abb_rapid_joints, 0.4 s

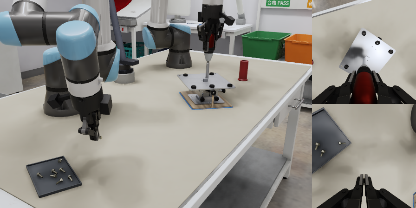R joints -51 9 119 106 87 102, 407 -622 78, -21 32 -92, -41 83 38, 3. L joints 36 13 95 106 90 22, 440 -15 219, -2 2 -100, -23 -97 -2, 38. Camera 962 -1166 433, -52 78 -34, 83 56 0
T_ROB_R: MoveAbsJ [-51.2,9.4,119.2,106.2,87.2,101.6], vmax, fine, tool0;
T_ROB_R: g_MoveTo 2.9;
T_ROB_L: MoveAbsJ [35.5,12.6,94.7,106.2,90.2,22.1], vmax, fine, tool0;
T_ROB_L: g_MoveTo 37.9;

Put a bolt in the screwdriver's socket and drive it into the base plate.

T_ROB_R: MoveAbsJ [-44.8,10.5,118.4,93.6,79.4,81.1], vmax, fine, tool0;
T_ROB_R: g_MoveTo 0.0;
T_ROB_L: MoveAbsJ [35.5,12.5,95.5,107.4,90.0,22.0], vmax, fine, tool0;
T_ROB_L: g_MoveTo 28.0;
